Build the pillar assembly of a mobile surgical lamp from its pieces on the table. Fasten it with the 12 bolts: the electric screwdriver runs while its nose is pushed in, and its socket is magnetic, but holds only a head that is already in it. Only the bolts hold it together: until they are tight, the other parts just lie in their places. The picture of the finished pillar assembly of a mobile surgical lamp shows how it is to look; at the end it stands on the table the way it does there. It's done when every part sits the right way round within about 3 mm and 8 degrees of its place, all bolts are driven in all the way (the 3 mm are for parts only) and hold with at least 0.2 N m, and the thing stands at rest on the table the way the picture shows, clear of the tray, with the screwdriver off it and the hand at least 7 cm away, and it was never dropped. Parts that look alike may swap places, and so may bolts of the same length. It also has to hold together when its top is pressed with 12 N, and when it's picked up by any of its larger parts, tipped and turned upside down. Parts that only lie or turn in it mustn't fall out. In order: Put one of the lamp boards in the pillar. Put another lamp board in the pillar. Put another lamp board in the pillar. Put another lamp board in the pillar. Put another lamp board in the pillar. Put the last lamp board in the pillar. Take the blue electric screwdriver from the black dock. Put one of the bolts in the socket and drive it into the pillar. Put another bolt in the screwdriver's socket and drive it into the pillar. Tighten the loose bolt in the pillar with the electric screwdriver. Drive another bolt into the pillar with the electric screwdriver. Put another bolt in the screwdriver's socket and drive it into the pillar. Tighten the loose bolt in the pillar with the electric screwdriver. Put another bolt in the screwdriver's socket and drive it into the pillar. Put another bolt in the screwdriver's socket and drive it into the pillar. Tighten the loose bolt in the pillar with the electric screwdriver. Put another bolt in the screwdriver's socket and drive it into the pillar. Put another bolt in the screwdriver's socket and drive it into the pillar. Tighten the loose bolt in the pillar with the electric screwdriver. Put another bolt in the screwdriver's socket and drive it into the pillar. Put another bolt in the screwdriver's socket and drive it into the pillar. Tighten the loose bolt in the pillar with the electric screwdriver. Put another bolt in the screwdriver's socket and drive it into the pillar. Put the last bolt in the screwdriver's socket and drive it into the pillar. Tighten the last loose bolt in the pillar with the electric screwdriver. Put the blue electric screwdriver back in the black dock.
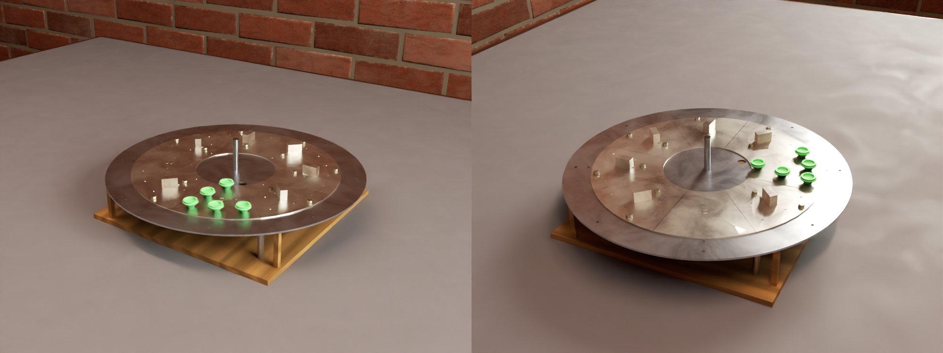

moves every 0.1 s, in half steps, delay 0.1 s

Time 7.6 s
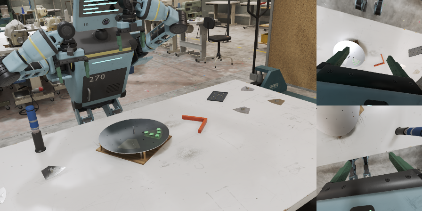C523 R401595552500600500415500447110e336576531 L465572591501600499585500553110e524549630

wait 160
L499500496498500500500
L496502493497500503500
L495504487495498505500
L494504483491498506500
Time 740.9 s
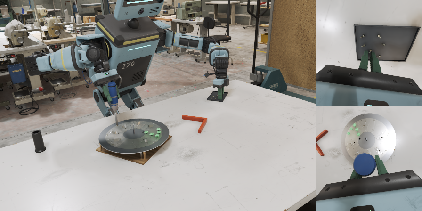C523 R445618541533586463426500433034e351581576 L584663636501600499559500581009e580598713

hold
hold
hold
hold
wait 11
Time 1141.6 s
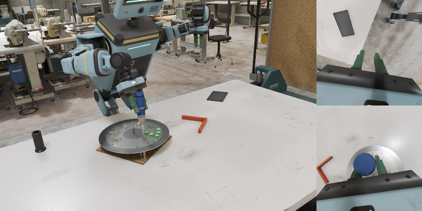C523 R477618506533587463426500433034e389579558 L559595687501600500433500574030e575570757

R500504500
R500502498
R502500500
R502500502
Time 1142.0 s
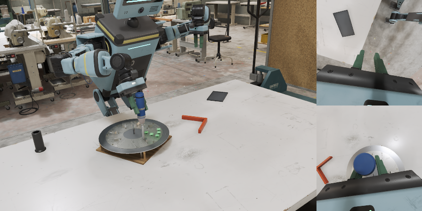C523 R477619506533587463426500433034e389579558 L559595687501600500433501574030e575570757

hold
R500500502
R498500502
R497500503
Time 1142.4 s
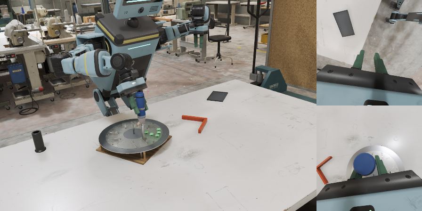C523 R477619506533587462426499433034e389579558 L559595687501600500433501574030e575570757

R496500501
R498500498
R500500498
R502500498
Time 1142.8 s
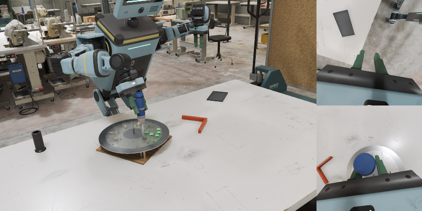C523 R477619506534586463426500433034e388579558 L559595687501600500433501574030e575570757

R502500500
hold
R500500502
hold
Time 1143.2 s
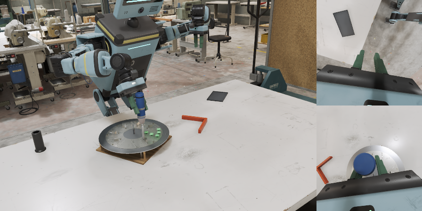C523 R477619506533587463426500433034e389579558 L559595687501600500433501574030e575570757

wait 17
R500502500
R500504500
R500506500
R500510500
R500510500
R500510500
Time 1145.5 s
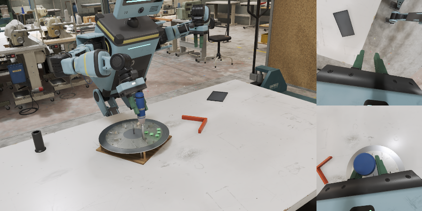C523 R477619506533586462426500433034e389579558 L559595687501600500433501574030e575570757

hold
hold
hold
hold
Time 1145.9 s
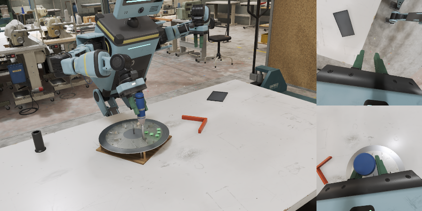C523 R477620506534586462426500433034e388579558 L559595687501600500433501574030e575570757

hold
hold
hold
hold
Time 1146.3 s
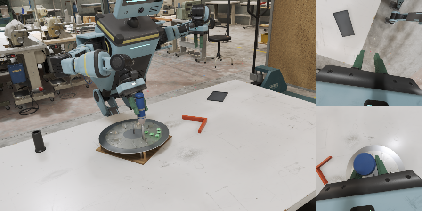C523 R477620506534586462426500433034e388580558 L559595687501600500433501574030e575570757

hold
R500510500
hold
hold
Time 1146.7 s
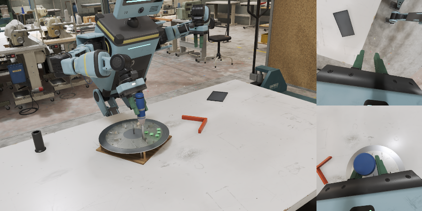C523 R477620506534586462426500433034e388580558 L559595687501600500433501574030e575570757

hold
hold
hold
R500510500
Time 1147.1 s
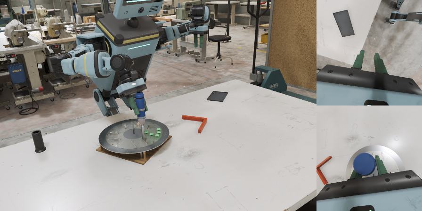C523 R477620506534586462426500433034e388580558 L559595687501600500433501574030e575570757

hold
hold
hold
hold
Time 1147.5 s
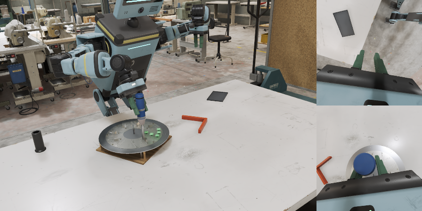C523 R477620506534586462426500433034e388580558 L559595687501600500433501574030e575570757

hold
R500510500
hold
hold
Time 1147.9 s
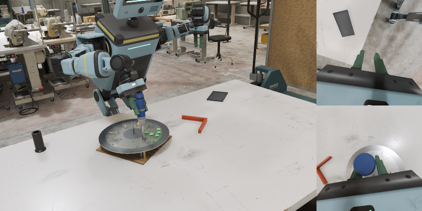C523 R477620506534586462426500433034e388580558 L559595687501600500433501574030e575570757

R500510500
hold
hold
R500506500
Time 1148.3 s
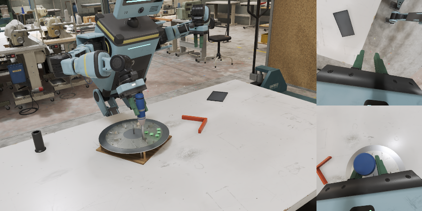C523 R477620506534586462426500433034e388580558 L559595687501600500433501574030e575570757

R500502500
R500500500
R500500500
hold
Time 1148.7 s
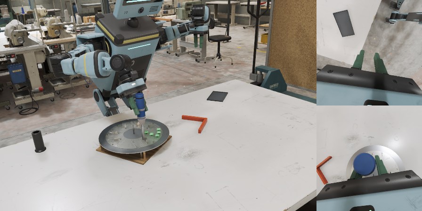C523 R477620506534586462426500433034e388580558 L559595687501600500433501574030e575570757

hold
hold
hold
hold
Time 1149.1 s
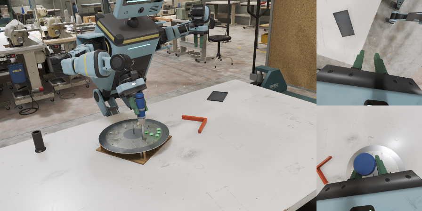C523 R477620506534586462426500433034e388580558 L559595687501600500433501574030e575570757

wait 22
R500502500
R500500500
R500498498
R500496498
R500494498
hold
